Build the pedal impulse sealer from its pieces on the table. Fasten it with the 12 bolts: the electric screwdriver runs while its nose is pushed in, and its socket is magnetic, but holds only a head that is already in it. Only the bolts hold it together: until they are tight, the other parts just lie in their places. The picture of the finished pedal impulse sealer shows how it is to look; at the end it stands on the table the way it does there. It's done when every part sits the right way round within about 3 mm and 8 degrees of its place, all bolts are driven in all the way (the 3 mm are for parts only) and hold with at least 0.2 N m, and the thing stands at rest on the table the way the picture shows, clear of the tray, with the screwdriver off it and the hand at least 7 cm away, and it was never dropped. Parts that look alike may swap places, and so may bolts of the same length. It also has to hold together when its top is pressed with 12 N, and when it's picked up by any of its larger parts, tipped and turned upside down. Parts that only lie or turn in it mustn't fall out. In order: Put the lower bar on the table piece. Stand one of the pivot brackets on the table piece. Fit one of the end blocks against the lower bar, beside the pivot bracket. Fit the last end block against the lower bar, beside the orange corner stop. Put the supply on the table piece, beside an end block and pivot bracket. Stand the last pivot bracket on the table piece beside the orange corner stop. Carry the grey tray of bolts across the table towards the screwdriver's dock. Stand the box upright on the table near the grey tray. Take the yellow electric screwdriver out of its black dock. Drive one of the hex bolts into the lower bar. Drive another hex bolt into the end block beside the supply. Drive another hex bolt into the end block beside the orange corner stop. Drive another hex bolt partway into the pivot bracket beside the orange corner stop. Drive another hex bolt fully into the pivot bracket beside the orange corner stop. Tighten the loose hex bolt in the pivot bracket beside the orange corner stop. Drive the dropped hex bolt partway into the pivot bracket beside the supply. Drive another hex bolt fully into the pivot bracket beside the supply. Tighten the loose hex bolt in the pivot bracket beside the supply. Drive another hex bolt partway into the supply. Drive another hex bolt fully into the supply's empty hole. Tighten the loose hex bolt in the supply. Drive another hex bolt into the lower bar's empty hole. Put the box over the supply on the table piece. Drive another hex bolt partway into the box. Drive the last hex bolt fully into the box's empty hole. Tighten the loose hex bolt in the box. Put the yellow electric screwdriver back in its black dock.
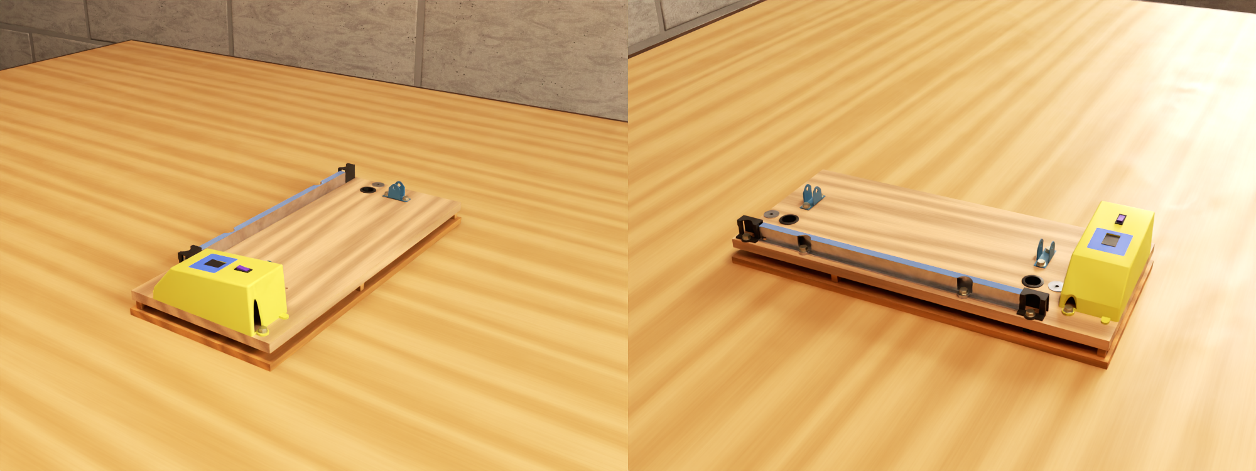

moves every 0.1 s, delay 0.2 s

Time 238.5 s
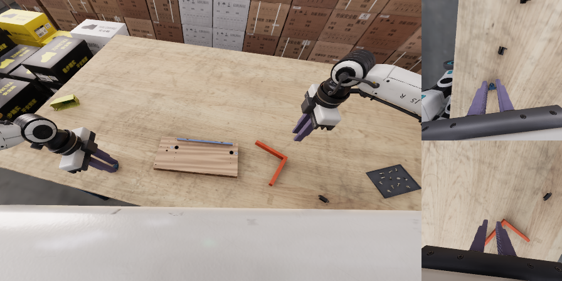C559 R577622329499600500489500401022e624550269 L410646309519598505485498599022e367540252

L500500500500500500497
hold
L500500500500500500497
hold
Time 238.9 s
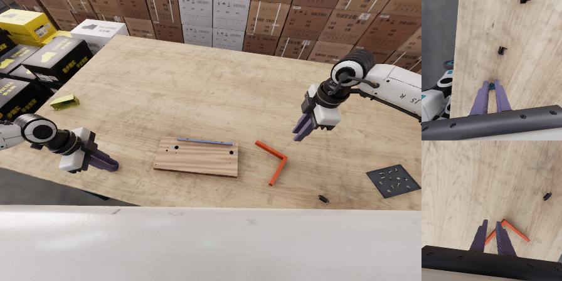C559 R577622329499600500489500401022e624550269 L410646309519598505485498599016e367540252

L500500500500500500497
hold
hold
hold
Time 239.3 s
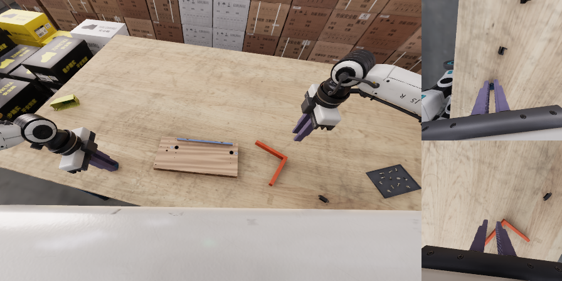C559 R577622329499600501489500401022e624550269 L410646309519598505485498599012e367540252

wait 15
L500499500
L500495500
L502488500499497499500e499493497
Re499500501 L504480500498492497500
L507472501496486494500e497493491
R500500500 L511465502493480492500
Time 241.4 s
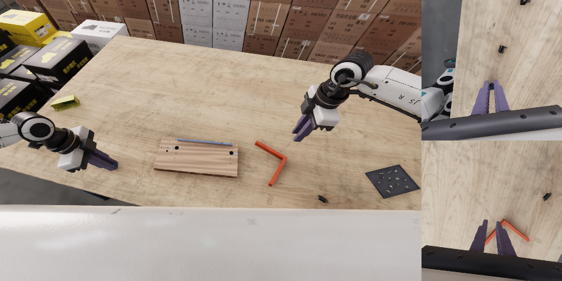C559 R577623329499600500489500401022e624550269 L411644309520598505483498599012e367540251

L515461503490475490500
L518465502488473489500
L520471503487472489500
L523481503485471489500
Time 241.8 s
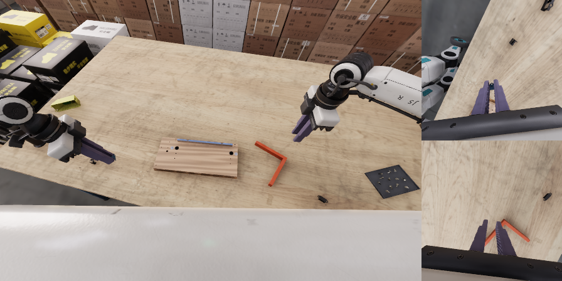C559 R577623329499600500489500401022e623550269 L416628310532595502451514586012e365537247

L524489505484471489500
L525496504483472489500
L527498504482473489500
L527498505481474489500e504502514
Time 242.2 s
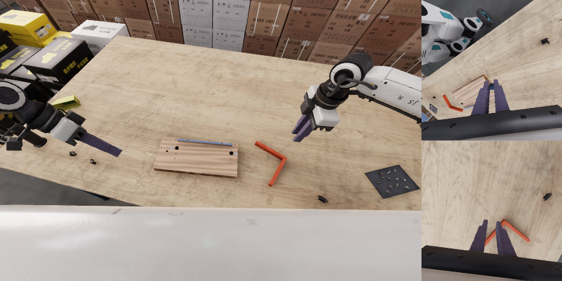C559 R577623329499600500489500401022e623550269 L426620312547588499424541551012e366537248

L527498505479474489500
L527497505478475490500
L528498505477476490500
L528498505476477490500
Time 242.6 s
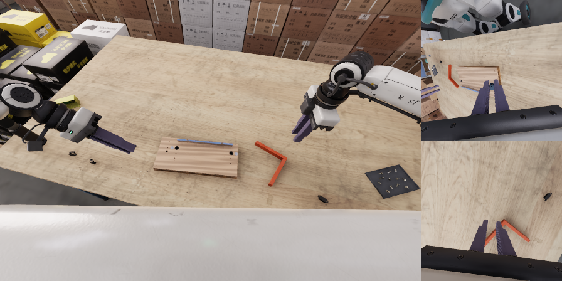C559 R577623329499600500489500401022e623550269 L438619314562578495422562502012e368538254

L527498505475478491500e507505515
L526498505475479491500
L525499505474480491500
L524502504472482491500
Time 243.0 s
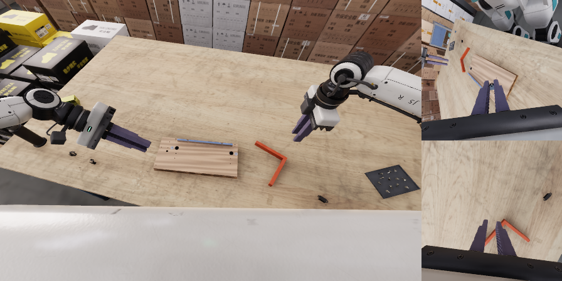C559 R578623329499600501489500401022e624550269 L450619317575566491439563452012e371541261

L522508504472483491500e510523511
L521516504471484491500e511533507
L518522503471485492500e514537506
L516525503472487493500e517538505
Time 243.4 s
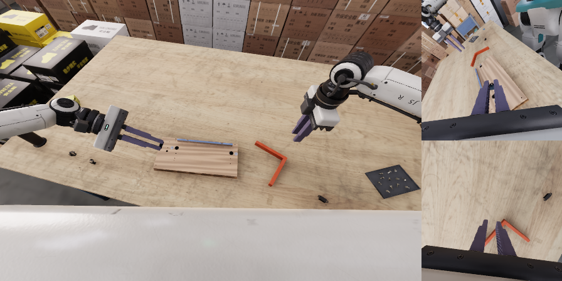C559 R577623329499600500489500401022e623550269 L460621318586550488465540415012e375547267

L513525502476489494500e518535503
L508523501484493495500
L504518500491496497500e511520499
L502513500
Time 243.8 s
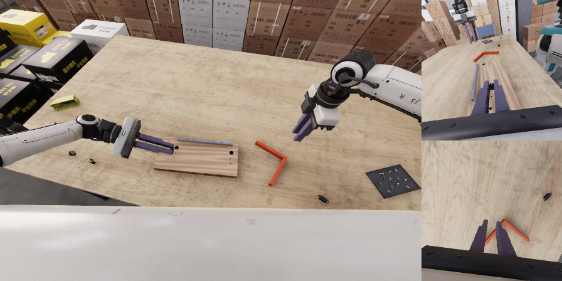C559 R577622329499600501489500401022e624550269 L467632319592536487484505401012e382563269

L500508500
hold
hold
hold
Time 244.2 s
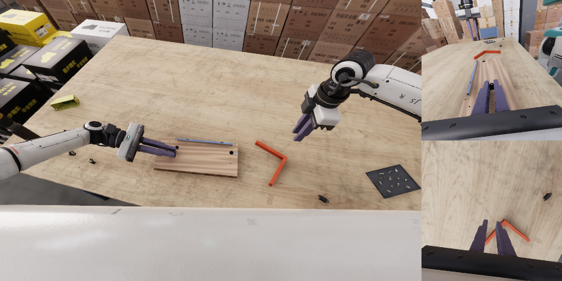C559 R577622329499600501489500401022e624550269 L467637319593533487487500401012e386569269

hold
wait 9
L500501500e501504497
L500503500
L500505500
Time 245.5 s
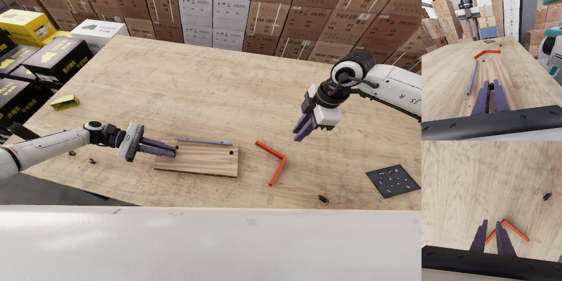C559 R577622329499600500489500401022e624550269 L467637320593534487487500401012e386569269

L501504500e503507498
L501503500
L500503500
hold
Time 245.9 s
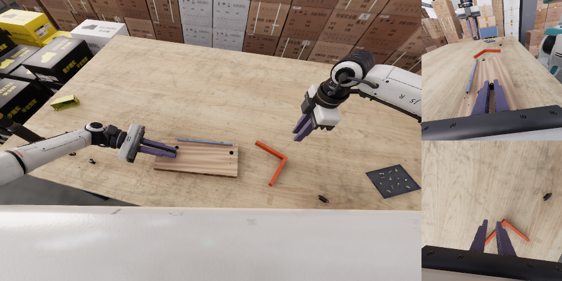C559 R577622329499600500489500401022e624550269 L468638320593534487486500401012e387572268

hold
hold
hold
hold
L500500500500500500525
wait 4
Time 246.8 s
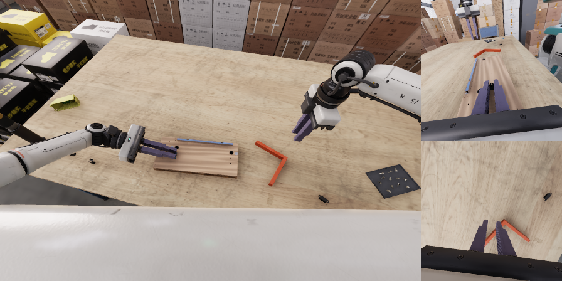C559 R577622329499600501489500401022e624550269 L468639320593534487487500401012e387572268

hold
L499499501e500503497
L497498501
L492496500e497501495
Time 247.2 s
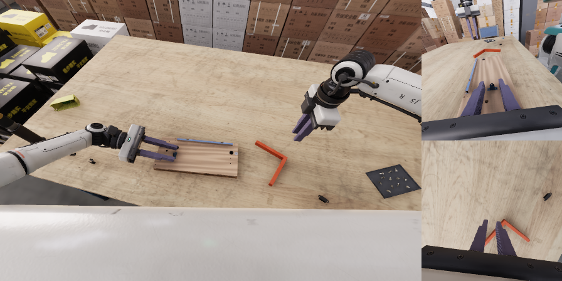C559 R577622329499600501489500401022e624550269 L468639320593534487487500401037e387572268

L484492501
L478491502e494499491
L475490503
L476492501499500500500
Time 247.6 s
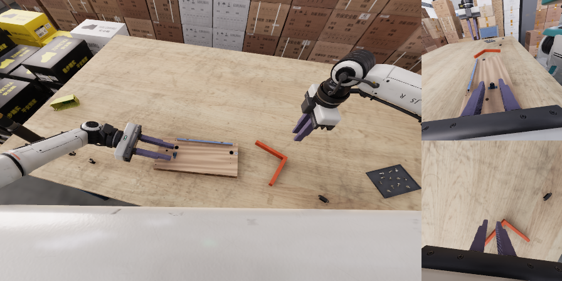C559 R577622329499600500489500401022e624550269 L464637320593534487487500401037e386572266

L483493502
L491496501500500500500
hold
hold
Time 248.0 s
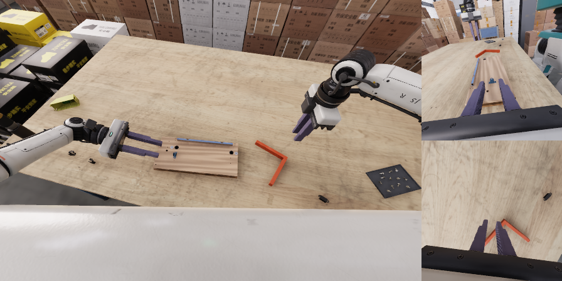C559 R577622329499600501489500401022e624550269 L454633321593534487487499401037e384571264

L500500500
hold
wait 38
L498499500500500502500
L493498500502500507500
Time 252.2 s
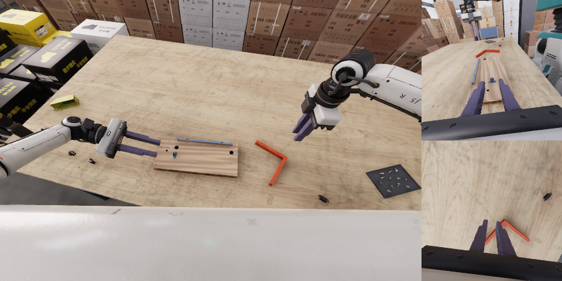C559 R577622329499600501489500401022e624550269 L453632321593534488487500401037e383571264

L486496499504501514497
L475495497505501522509
L463496496507501529500
L454499495508502533500
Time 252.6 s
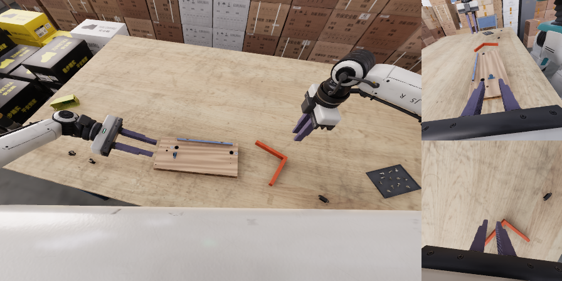C559 R577622329499600500489500401022e624550269 L448631321587549489486502401037e379566262

L448503494507503534497
L444505493506503534500
L442505494506503534500
L442504494506503534500
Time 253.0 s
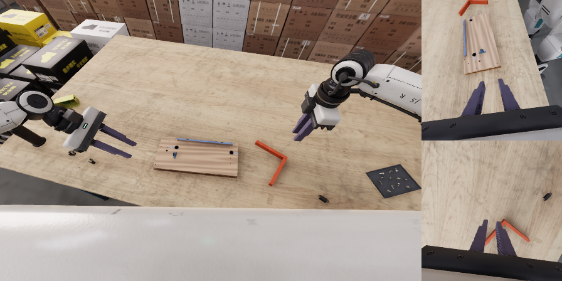C559 R577622329499600500489500401022e624550269 L427631318552585495481505402036e370550255

L443504495506504534500
L446504495505504535500
L454505497504503533500
L466509498503502526500
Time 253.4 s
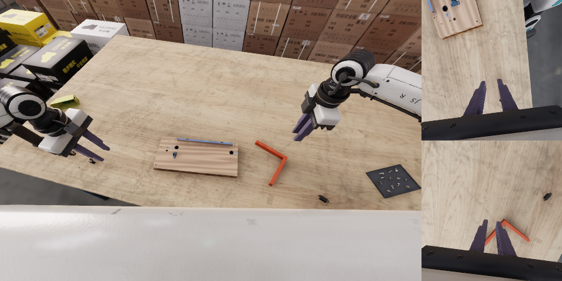C559 R577622329499600500489500401022e624550269 L403632316502600503474503403031e367544250

L479511498502502518500
L490510499501501510500
L496508499500500504500e502501506
hold
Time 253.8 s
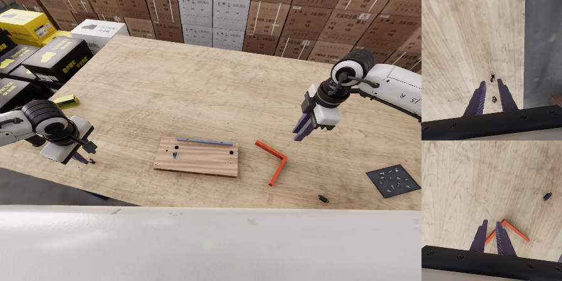C559 R577622329499600500489500401022e624550269 L390636315469595508471499404031e368546252

hold
hold
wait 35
L500503499500499500500
L500507498500497500500
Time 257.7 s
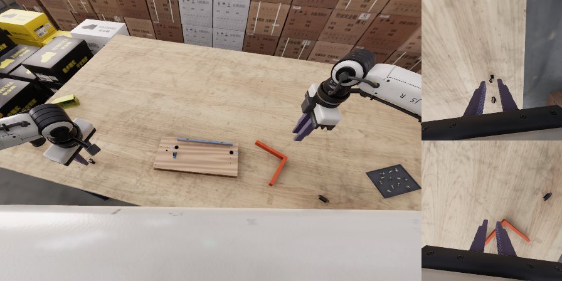C559 R577622329499600500489500401022e624550269 L390637315467594508471498404031e368546253

L500512498500496500500
L501515499500496500500
L501514500
L500512500
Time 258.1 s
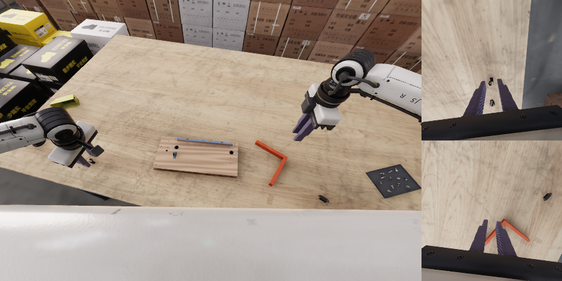C559 R577622329499600501489500401022e624550269 L390641314467594506476498403031e369548254

L500508500
L500504500
L500502500
hold
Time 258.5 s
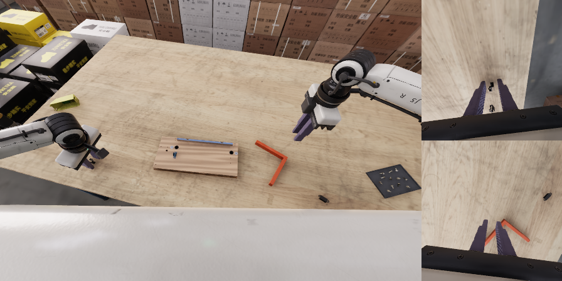C559 R577622329499600501489500401022e624550269 L390645314467594506477498403031e370550255

hold
L500500500500500500497
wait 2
L500500500500500500497
hold
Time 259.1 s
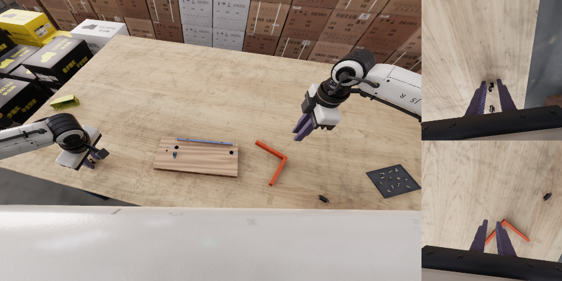C559 R577622329499600500489500401022e624550269 L390646314466594506477498403028e370550256

L500500500500500500497
hold
L500500500500500500497
hold
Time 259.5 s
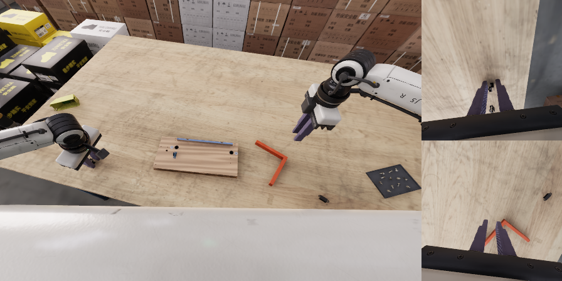C559 R577622329499600500489500401022e624550269 L390646314466594506477498403022e370550256

L500500500500500500497
hold
L500500500500500500497
hold
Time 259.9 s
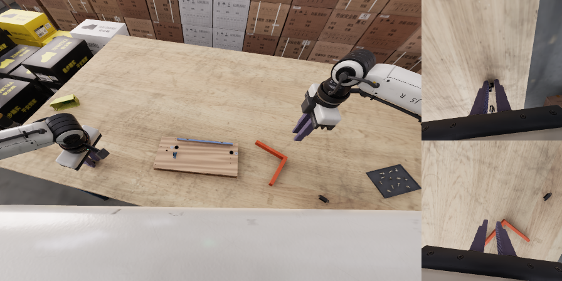C559 R577622329499600501489500401022e624550269 L390646314466594506477498403016e370550256

L500500500500500500497
hold
L500500500500500500497
hold
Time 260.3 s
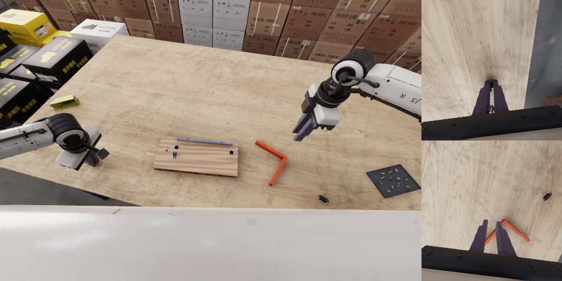C559 R577622329499600501489500401022e624550269 L390646314466594506477498403009e370550256

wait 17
L500499500
L500495500
L502490500500500498500
L506483501501499494500
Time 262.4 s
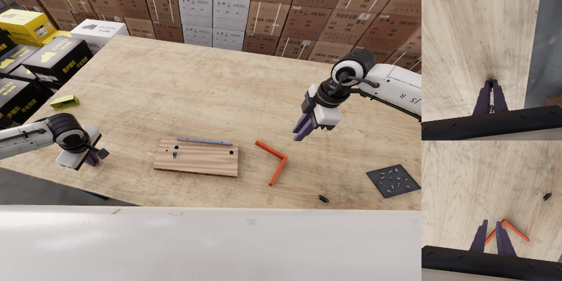C559 R577622329499600500489500401022e624550269 L390645314466594506477498403008e370550255

L512478503501497487500
L521477505501496478500
L529480507501496472500
L535485509501495468500
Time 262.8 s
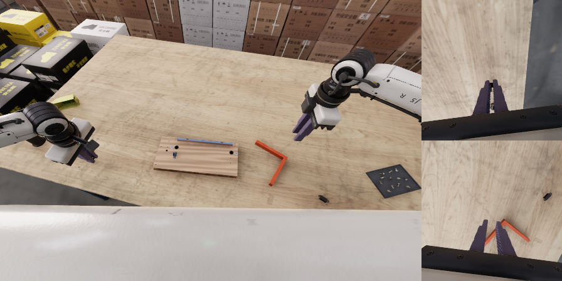C559 R577622329499600500489500401022e624550269 L394637315481598506479502402008e368546252

L540490510500494466500
L542494511499494466500
L543496511499495466500
L542496511499495466500
